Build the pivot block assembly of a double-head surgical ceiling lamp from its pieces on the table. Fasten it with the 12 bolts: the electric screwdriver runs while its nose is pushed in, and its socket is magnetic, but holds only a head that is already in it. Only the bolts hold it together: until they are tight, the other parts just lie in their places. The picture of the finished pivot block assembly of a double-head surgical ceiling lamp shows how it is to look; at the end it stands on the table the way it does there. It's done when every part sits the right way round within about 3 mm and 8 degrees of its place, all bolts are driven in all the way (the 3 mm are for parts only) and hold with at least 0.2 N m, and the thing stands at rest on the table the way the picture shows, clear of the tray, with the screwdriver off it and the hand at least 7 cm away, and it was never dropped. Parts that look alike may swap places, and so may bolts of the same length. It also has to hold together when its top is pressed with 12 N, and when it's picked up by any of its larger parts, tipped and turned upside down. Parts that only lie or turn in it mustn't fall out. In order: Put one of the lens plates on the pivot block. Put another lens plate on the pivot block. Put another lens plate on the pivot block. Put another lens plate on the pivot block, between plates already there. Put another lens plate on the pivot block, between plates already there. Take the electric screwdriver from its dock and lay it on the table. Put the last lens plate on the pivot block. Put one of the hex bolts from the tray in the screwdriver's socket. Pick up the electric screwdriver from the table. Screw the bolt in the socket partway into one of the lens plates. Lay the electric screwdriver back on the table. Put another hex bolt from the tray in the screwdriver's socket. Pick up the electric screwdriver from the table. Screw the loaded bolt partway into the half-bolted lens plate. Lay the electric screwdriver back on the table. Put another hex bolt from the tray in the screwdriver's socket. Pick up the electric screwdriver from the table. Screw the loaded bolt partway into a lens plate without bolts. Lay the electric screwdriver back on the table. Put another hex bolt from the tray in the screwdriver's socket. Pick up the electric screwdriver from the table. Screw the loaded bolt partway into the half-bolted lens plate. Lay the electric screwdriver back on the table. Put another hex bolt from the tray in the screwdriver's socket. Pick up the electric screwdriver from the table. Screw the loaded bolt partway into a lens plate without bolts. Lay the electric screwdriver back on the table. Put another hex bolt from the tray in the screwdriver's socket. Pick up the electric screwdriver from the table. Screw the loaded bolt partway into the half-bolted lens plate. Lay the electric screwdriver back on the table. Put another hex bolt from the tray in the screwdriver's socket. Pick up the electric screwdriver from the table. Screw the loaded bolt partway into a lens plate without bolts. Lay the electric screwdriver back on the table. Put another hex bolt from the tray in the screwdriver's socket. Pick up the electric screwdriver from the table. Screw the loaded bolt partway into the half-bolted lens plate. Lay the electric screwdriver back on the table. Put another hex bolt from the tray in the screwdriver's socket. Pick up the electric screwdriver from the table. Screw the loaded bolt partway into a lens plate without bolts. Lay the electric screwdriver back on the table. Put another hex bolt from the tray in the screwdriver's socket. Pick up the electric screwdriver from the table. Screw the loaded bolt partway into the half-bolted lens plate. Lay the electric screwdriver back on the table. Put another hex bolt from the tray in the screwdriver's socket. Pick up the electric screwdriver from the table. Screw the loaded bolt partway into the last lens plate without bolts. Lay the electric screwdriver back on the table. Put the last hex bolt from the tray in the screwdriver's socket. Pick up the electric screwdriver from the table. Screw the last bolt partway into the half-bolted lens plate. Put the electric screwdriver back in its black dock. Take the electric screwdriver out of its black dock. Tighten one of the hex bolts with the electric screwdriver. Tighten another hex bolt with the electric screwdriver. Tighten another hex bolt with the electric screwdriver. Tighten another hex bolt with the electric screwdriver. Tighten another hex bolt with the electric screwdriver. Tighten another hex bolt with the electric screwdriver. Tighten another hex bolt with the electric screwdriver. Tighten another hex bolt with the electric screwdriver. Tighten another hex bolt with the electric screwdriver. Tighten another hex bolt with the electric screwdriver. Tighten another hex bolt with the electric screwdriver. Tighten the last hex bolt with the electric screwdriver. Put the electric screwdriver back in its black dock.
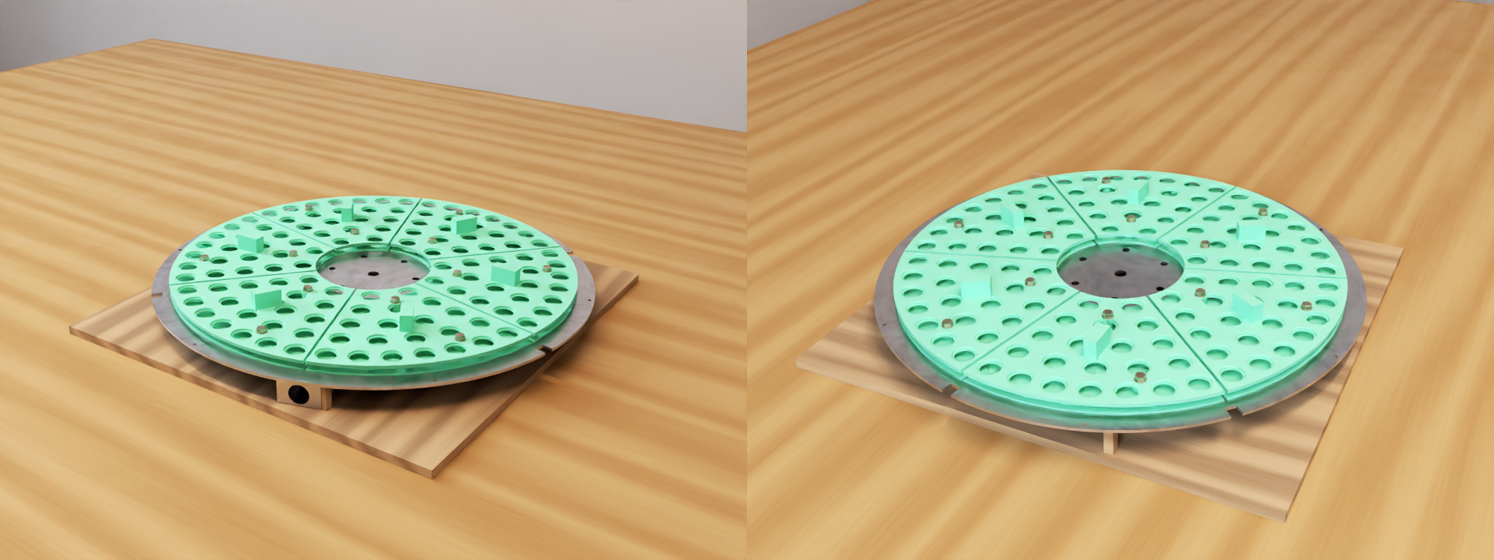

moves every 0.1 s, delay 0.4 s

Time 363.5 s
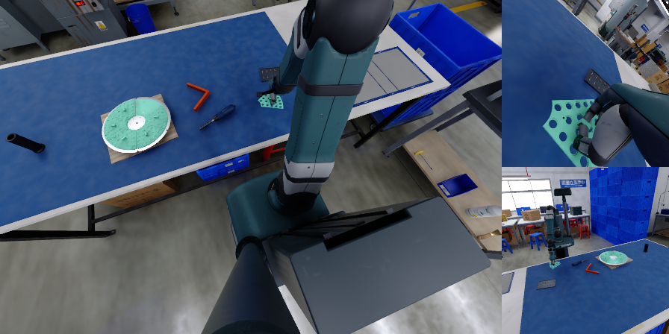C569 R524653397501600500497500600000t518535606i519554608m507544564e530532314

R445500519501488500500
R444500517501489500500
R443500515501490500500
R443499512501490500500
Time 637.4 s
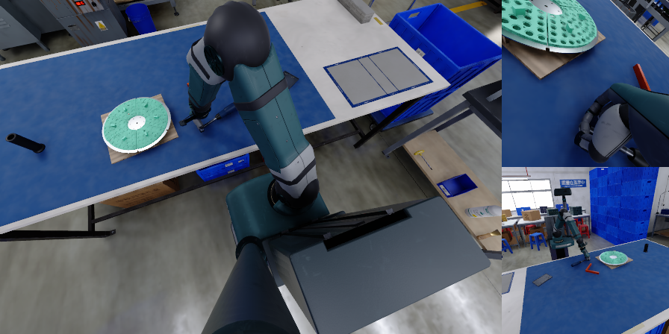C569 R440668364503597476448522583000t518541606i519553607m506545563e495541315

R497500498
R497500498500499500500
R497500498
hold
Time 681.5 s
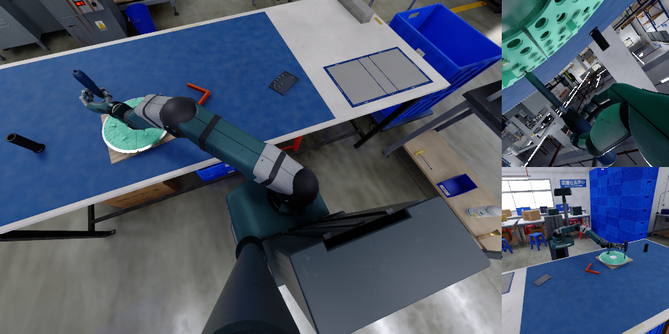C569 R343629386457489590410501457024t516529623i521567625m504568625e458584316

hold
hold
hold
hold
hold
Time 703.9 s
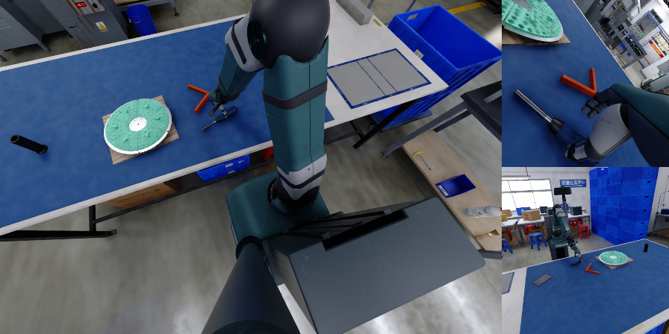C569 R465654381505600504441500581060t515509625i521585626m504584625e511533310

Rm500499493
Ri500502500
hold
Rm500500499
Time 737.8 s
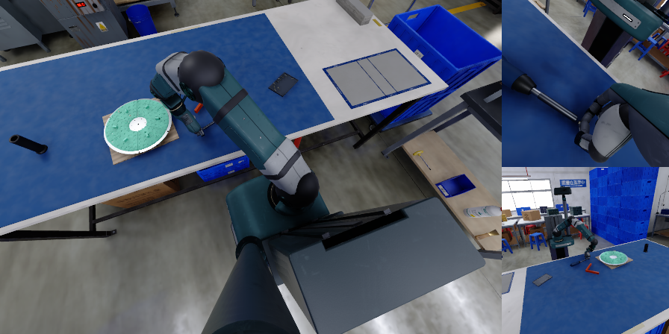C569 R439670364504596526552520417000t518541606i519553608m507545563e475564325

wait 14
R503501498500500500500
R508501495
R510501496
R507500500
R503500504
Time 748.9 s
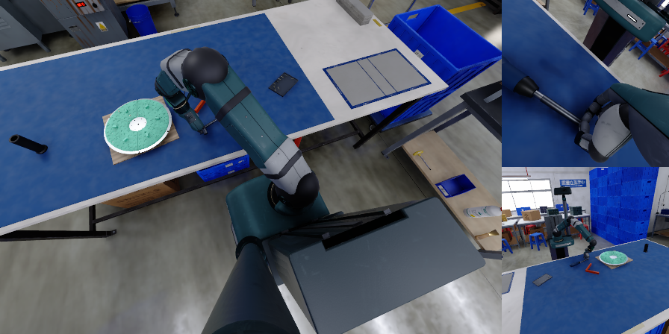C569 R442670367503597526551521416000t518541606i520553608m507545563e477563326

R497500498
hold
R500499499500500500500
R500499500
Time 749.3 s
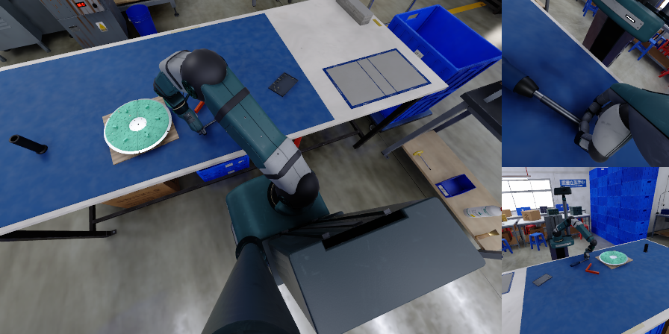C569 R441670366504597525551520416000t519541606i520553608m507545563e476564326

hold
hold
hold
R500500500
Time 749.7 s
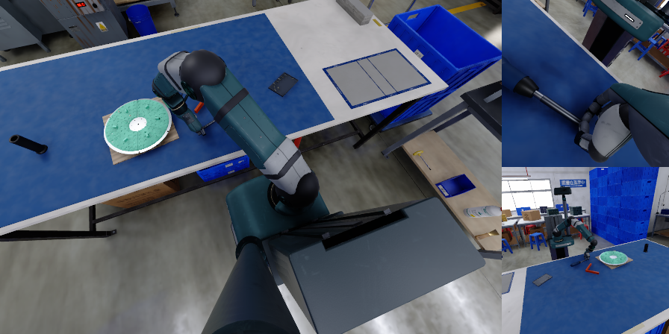C569 R440670366504597526551520417000t519541606i520553608m507545563e476564326

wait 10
Rt501505497i500496498
R500500500t500501499i500499499
Rt500499500i500501500
Rt500496500i500504500
Rt500496500i500504500
Ri500504500m500499503
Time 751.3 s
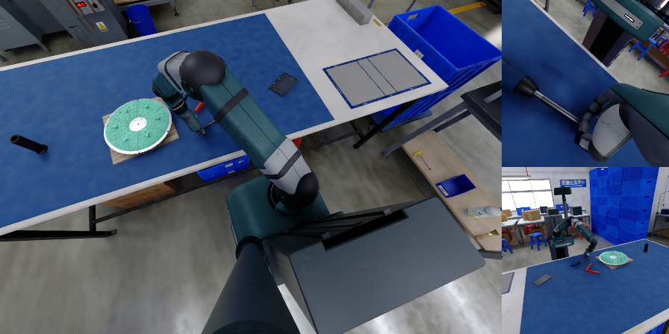C569 R440670366504597526551520417000t519541606i519553608m507545563e476564326

Rm500500506
Rt499499500i499501500m500500506
Rt499498500i499501500m499500506
Rm499500505
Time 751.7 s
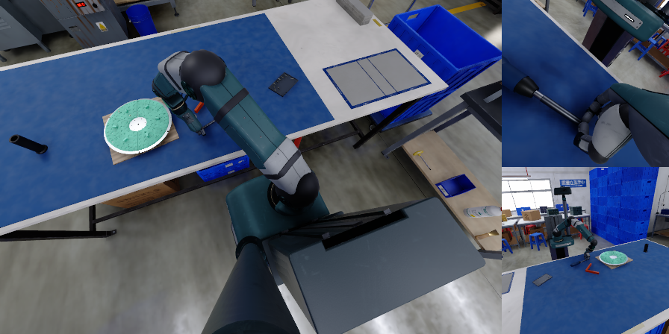C569 R440670366504597526551520417000t518538606i519556608m507545563e476564326

Rm500500502
R499500499m500500502
R498500498500499500500m500500502
R497499497
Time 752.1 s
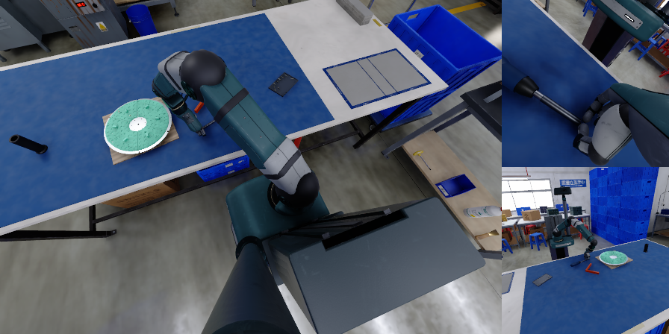C569 R440670366504597526551520417000t518536606i519558608m507544569e476564326

R496496497500499500500
R495492497500499500500m500500501
R496489497500499500500
R498485498500499500500
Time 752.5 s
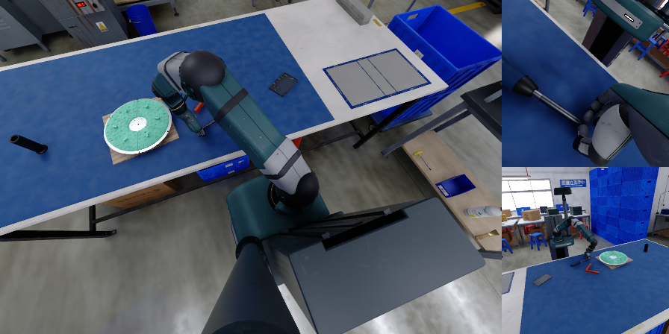C569 R440670365504597526552520417001t518535606i518559608m506544573e476564326

R499484499
R499490500
hold
hold
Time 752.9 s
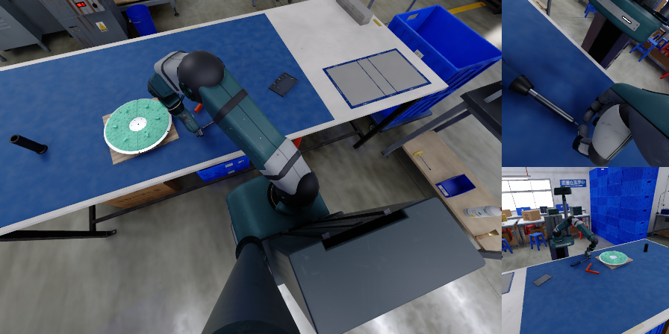C569 R438667364504597526553520418001t517535606i518559608m506544574e475563324

hold
hold
hold
hold
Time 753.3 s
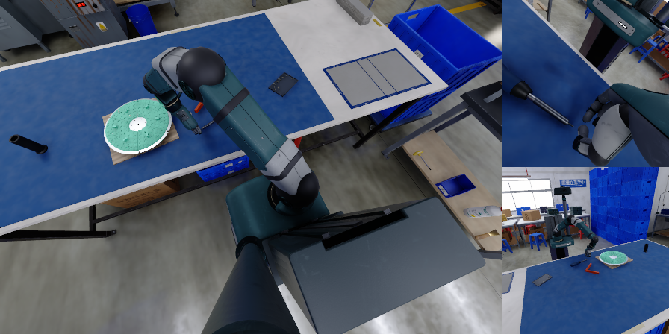C569 R438663364503597526553520418001t517535606i518559608m506544574e476561323

hold
Rt500499502i499502503m500500501
Rt500491510i498512512m500499511
Rt501477518i499529518m498513535
Rt501463516i503541513m497543548
Rt499465508i504533504m498555538
Rt498475501i504516499m500547518
Rt497487498i502507498m501528503
Ri501503499m500514500
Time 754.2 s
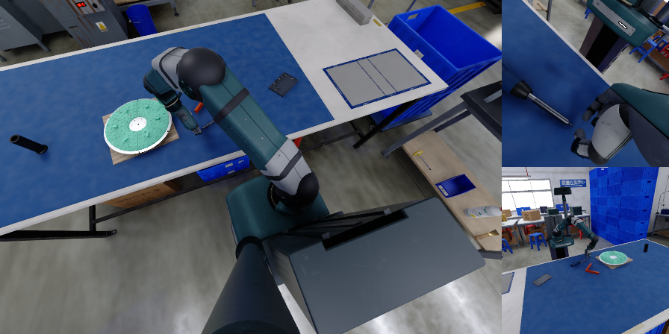C569 R438663364503597526553520418016t518526616i516571620m506543587e476561323

Rt499498499
R500498500t499510501i500493501m500493500
R500490500t500516501i500489500m500489499
R501482501502503501500t500515501m500489500
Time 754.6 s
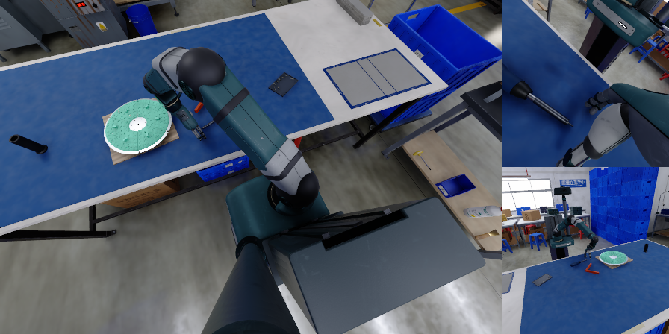C569 R438663364503597526553520418096t516490624i521604625m504600626e476561323

R505480504508513501500t500512500m500489500
R509483506514524502500t500505500i501493499m500488500
R511491507517532503500t500505500i500495500
R512497508518537504500t500503500i500494500m500495500
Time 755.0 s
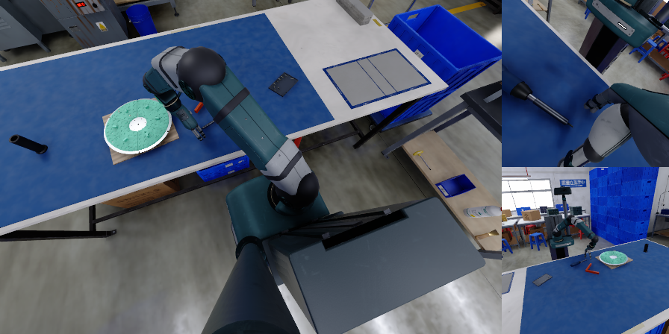C569 R438662364503597526553520418086t515497624i521597627m504599626e476560323

R513500509517540505500t500502500i500499500m501500500
R514499509516541506500t500509500i500495500m500498500
R514499509515541508500t501517499i500490500m500495499
R513499510514542509500t501519498i500487500m500493499
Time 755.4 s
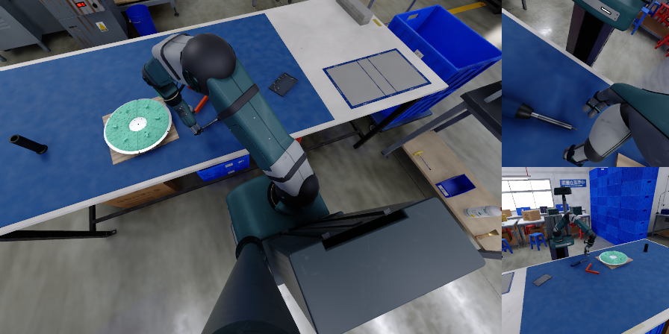C569 R441655366511591540527536411064t515508624i521587625m504585625e482553320

R512499510512542510500t500494500i500501500m500501500
R512499511510543512500
R513499511509543513500
R513498511508543515500
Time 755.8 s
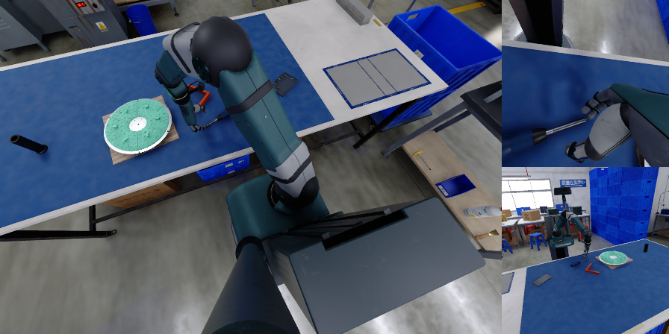C569 R447654370531582549471557423051t515516624i521582625m504583625e489546318

R514498511507543516500
R515498511506543517500
R515499512505542519500
R516499512504541520500
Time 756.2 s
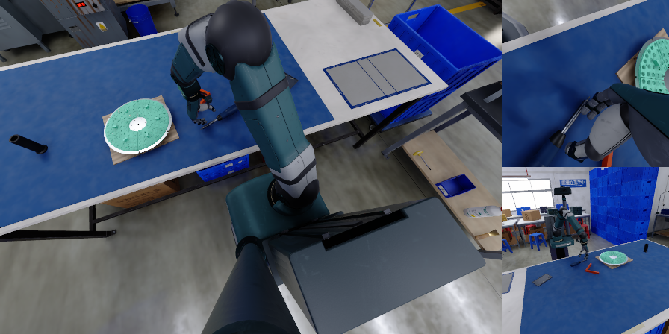C569 R453654374546581537426558466055t515512624i521582625m504583625e496541316

R516498511504540521500
R517499511503538522500
R516499509503532520500
R513499508502525517500
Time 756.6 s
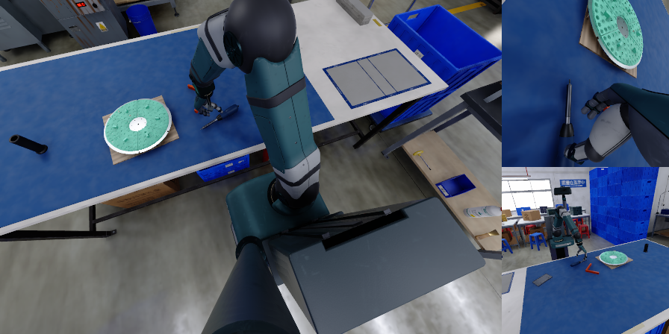C569 R459654378541589516410537524058t515510624i521583625m504583625e503537313

R510500505501518512500
R507501503500511508500
R503500502501505504500
hold
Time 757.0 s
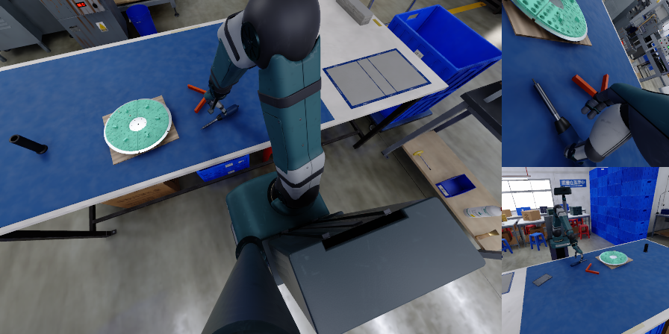C569 R464654382518598504429510570058t515510624i521583625m504584625e510534311

R501500500500500500500
hold
hold
hold
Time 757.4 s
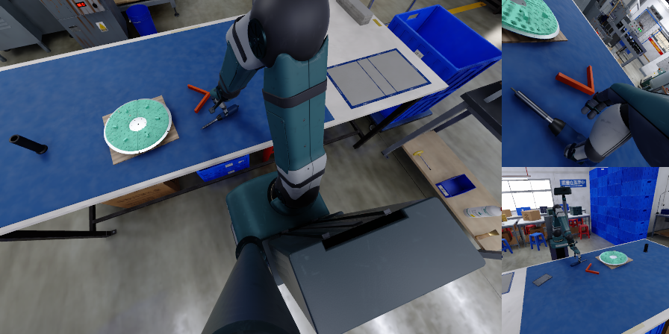C569 R466654383505600503443500582058t515510624i521583625m504584625e511533311

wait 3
R500505501
R501514501
R501520500
R500521500
R499518500
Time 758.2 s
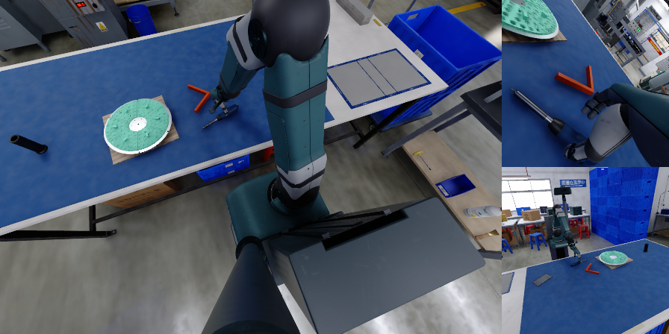C569 R467654383505600503443500582058t515510624i521583625m504584625e511533311

R499515500
R500510500
hold
hold
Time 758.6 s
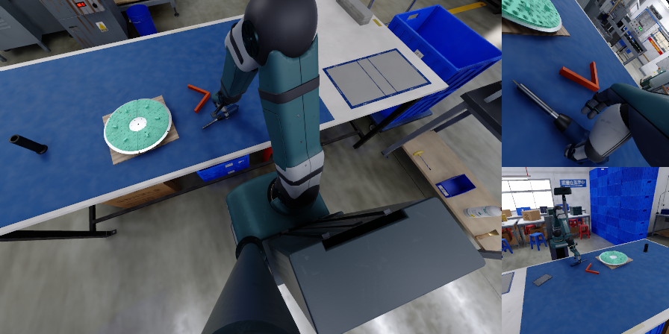C569 R467661384506600503443500582058t515510624i521583625m504584625e509536316

Rt500502500i500499500m500499500
Rt500505500i500495500m500495500
hold
Rt500505500i500495500m500495500
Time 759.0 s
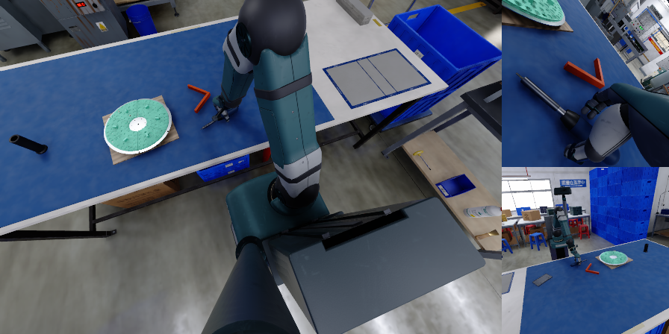C569 R467665384506600503443500582058t515510624i521583625m504584625e507538319

Rt500504500i500495500m500495500
Rt500504500
Ri500498500m500499500
Rt500512498i500492499m500496499
Rt501521495i500486497m500493498
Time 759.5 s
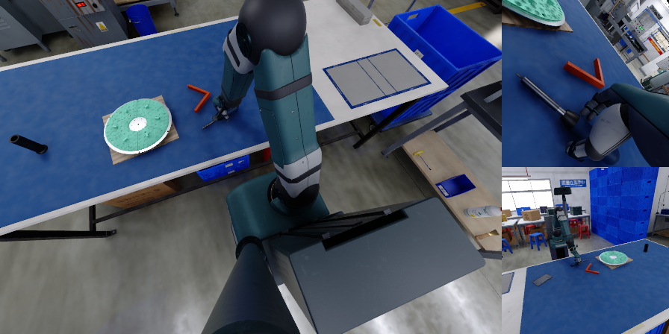C569 R467665384505600503443500582049t515515624i521578625m504579625e507538319

Rt501521495i500486497m500492498
Rt502522493i499485496m500491498
Rt502521493i499484495
Rt502522493i499482495m500492499
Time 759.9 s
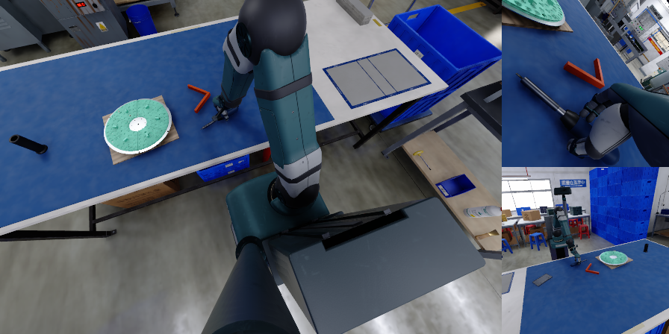C569 R467665384505600503443500582039t516520624i521574625m504575625e507538319

Rt502523492m500492498
R500500500t502524492i500481495m500491498
Rt503525491i500481494
hold
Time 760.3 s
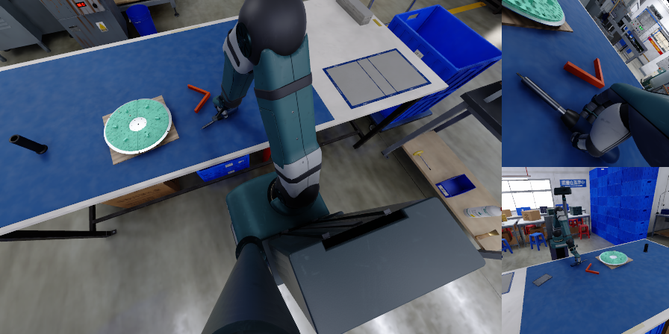C569 R467665384505600503443500582025t516529623i521568624m504569624e507538319

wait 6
R500499499
R500492500
R500483500
R498474500501498500500
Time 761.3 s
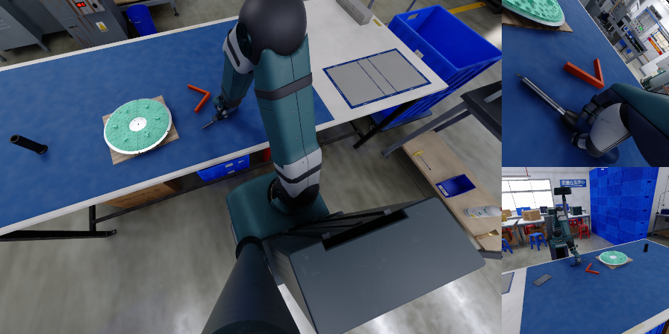C569 R467665384505600504443500582024t516528623i521567625m504568624e507538319

R494468500502497499500
R486468502503494499500
R479470503505491499500
R471474503508487498500
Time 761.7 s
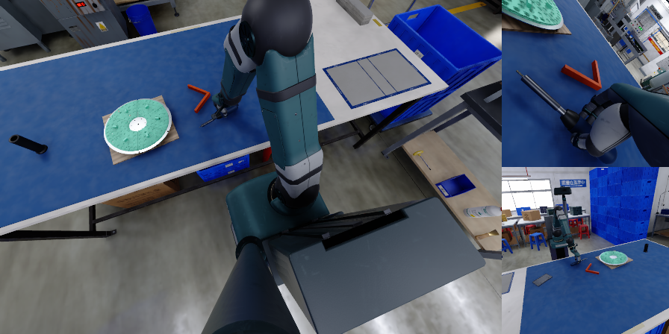C569 R467661383506600503443500582024t516528623i522567625m504568625e508537316

R466476503510485498500
R462479503511485498500
R462481502511485498500
R462482501512484498500
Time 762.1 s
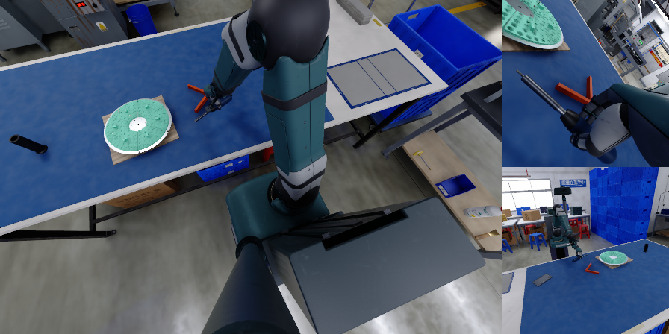C569 R460648385507599510435497576024t516528623i522567625m504568625e511533309

R462482499513484498500
R462484497514484498500m500491497
R463485496515484498500
R464487496516484499500
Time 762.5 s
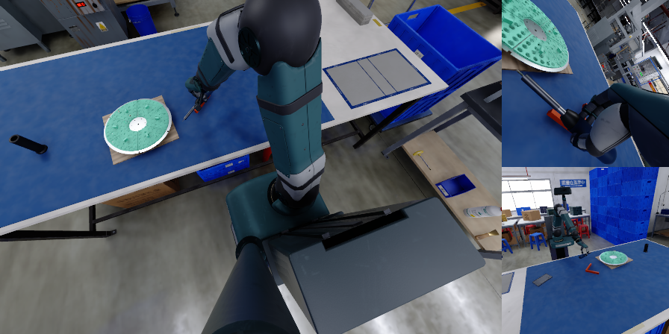C569 R445640387506596527419489558024t516528623i522567625m504568625e508532307

R465488495517485499500
R465489495517485498500m501492497
R465489494517486498500
R466490492517487499500t501526491
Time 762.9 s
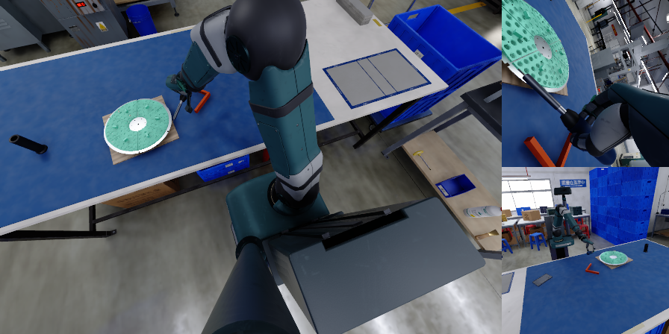C569 R429633387501588547408482534024t516528623i522567625m504567625e504533306

R467489491518487499500
R466490490518487499500
R465492490518488499500
R465492489518489500500
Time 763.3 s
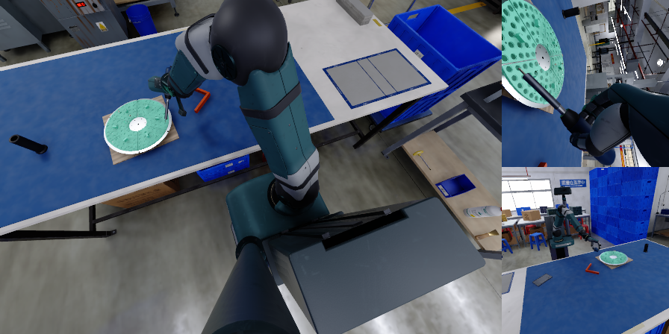C569 R414628386491574566402480509024t516528623i522567625m505567625e499535307

R465491488518489500500
R464491487517490500500
R463493486516491500500t502525491i498482494
R463495484516491500500
